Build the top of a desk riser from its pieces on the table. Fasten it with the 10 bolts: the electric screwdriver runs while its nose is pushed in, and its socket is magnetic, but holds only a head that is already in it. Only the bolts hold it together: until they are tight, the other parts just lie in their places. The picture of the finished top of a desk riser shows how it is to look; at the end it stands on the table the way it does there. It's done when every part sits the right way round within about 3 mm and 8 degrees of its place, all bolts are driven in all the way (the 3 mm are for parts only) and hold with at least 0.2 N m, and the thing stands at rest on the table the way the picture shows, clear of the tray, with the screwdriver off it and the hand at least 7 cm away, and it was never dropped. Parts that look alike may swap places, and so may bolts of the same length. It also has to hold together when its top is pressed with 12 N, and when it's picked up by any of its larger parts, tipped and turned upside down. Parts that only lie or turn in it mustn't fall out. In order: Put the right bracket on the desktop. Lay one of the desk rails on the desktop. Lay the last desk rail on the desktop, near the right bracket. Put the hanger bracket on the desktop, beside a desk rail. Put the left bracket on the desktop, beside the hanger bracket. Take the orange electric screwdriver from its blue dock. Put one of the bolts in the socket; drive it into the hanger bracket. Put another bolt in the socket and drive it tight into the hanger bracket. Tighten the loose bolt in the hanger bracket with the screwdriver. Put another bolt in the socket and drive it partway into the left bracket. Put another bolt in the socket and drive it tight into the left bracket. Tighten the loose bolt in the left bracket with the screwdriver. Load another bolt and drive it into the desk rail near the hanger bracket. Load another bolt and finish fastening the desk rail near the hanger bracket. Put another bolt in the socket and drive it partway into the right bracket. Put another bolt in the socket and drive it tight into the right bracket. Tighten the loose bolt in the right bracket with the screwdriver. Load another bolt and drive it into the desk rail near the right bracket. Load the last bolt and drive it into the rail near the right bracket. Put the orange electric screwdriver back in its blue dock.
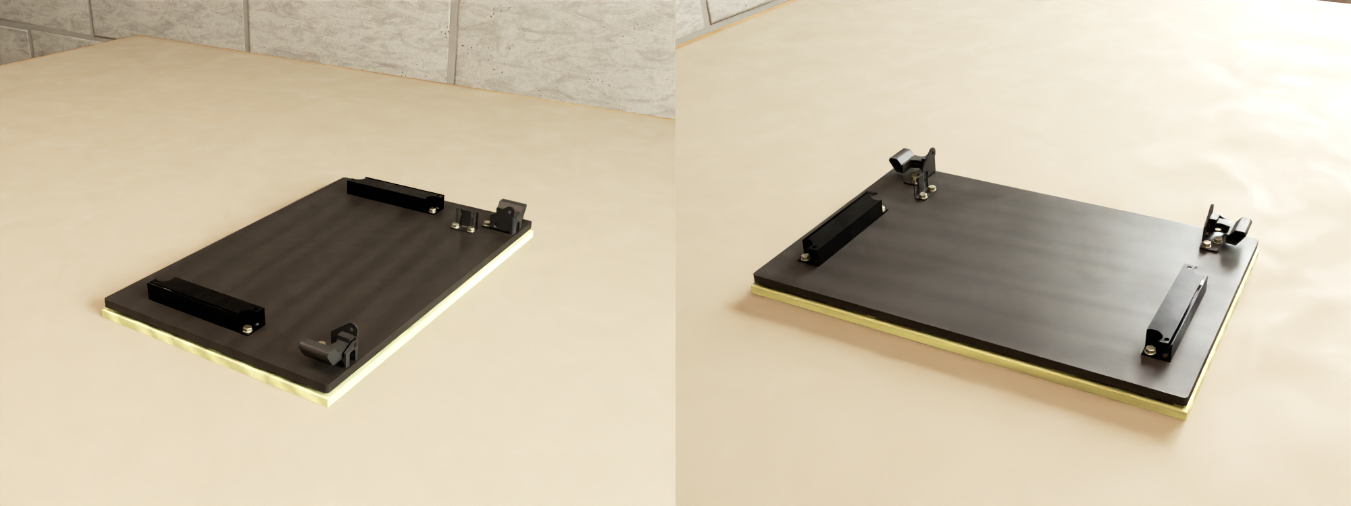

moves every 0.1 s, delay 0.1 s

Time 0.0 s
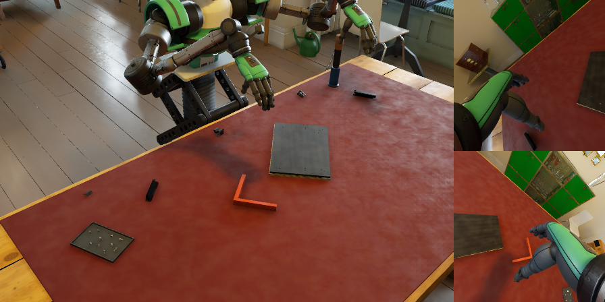C535 R526670566500600500566500425096t515488623i521606624m504606625r487607622l472604602e437664591 L615659640500600500434500575096t515512623i521394624m504394625r487393622l472396602e599663725

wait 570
R500499501
R502499502501500498500
R506498505503501495500
R511497509506501493500e499499500
R515495514509501490500
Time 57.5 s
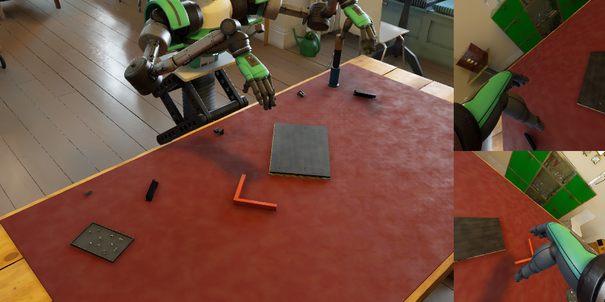C535 R528669567504600503565500424096t515488623i521606624m504606625r487607622l472604602e437664591 L615659640500600500434500575096t515512623i521394624m504394625r487393622l472396602e599663725

R518493518512502487500e498498500
R521491522515503484500e497498500
R523486525519504482500e496497499
R525483530524504480500e497498500
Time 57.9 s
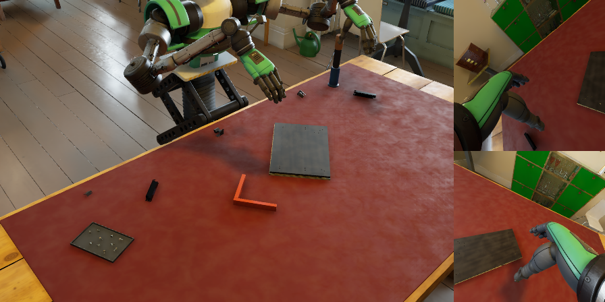C535 R537666576524595521563501422096t515488623i521606624m504606625r487607622l472604602e437663591 L615659640500600500434500575096t515512623i521394624m504394625r487393622l472396602e599663725

R525477534528504479500e497498500
R524470536533505478500e496498500
R522465537538506478500e496498500
R520457536543507479500e497498500
